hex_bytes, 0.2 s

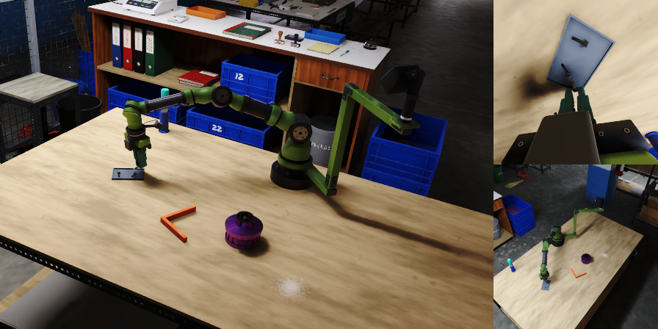R -299 908 1620, 11 99 10, -71 1 70, 11. Camera 948, 5 47 88, 99 -10 0

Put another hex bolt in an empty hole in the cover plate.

7D770B74C7B58CE5A0EC4
